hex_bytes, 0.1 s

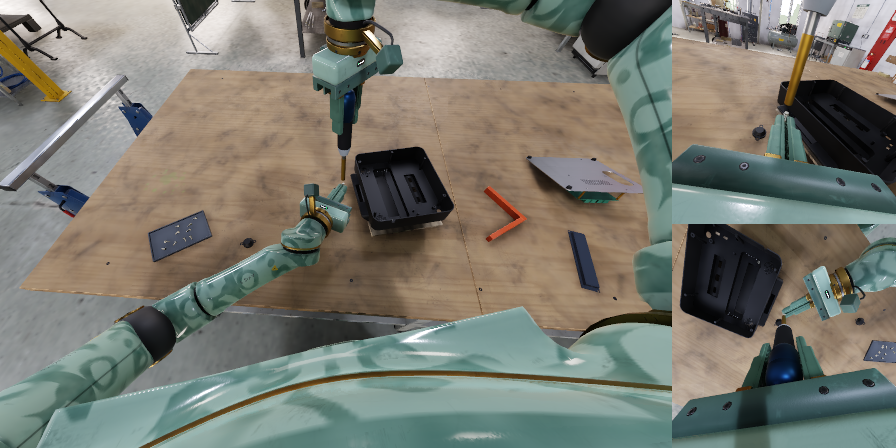R 18 269 387, -1 100 0, -66 -1 -75, 34. L 14 458 373, 40 24 88, 91 0 -41, 2. Base. Head -11 59. Camera 543, 0 86 51, 100 0 0

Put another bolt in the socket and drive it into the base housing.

800802820800800800FEF800800800800800800FFF800800800800800
